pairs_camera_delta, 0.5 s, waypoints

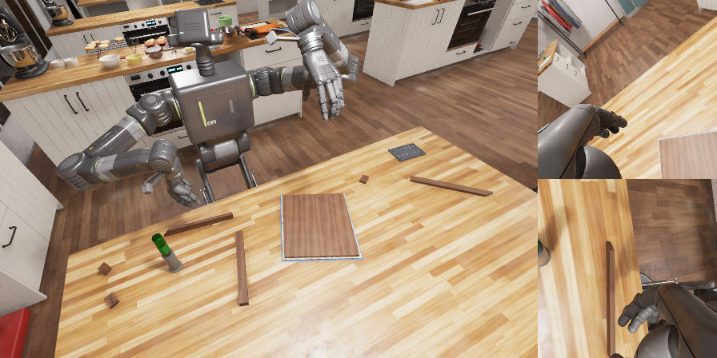R -266 80 905, 61 63 49, -70 14 70, 32, tips 15 24 124, 24 70 125, 6 71 125, -10 40 66, -21 39 59. L 131 -204 721, 7 72 69, -41 -61 68, 96, tips 15 12 123, 21 -106 124, 4 -106 125, -13 -107 122, -28 -104 102. Base. Camera 850, -7 -72 -69

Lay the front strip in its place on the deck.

R: position x=-17 y=+17 z=+42 rotation rx=+13.0 ry=+8.0 rz=+31.1 grip=+1 thumb thumb_x=+0 thumb_y=+0 thumb_z=+0 index index_x=+0 index_y=+0 index_z=+0 middle middle_x=+0 middle_y=+0 middle_z=+0 ring ring_x=+0 ring_y=+0 ring_z=+0 little little_x=+0 little_y=+0 little_z=+0 | L: position x=+0 y=+0 z=+0 | base forward=+0 left=+0 turn_left=+0.0
